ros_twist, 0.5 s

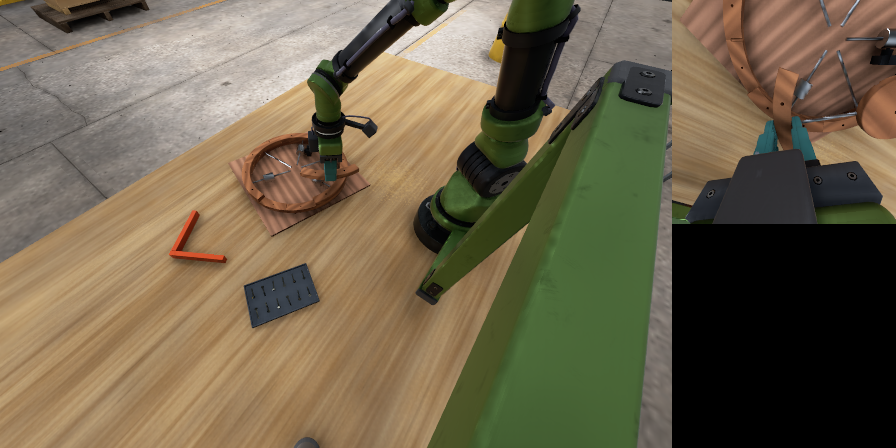R 310 96 93, 1 -1 -100, 68 -73 1, 23. Camera 23 444 534, 34 -44 -83, -79 -61 0

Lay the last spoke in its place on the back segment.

twist: {linear: {x: 0.075, y: 0.203, z: -0.015}, angular: {x: 0.02, y: 0.00, z: -0.29}}
gripper: {position: 0.000}
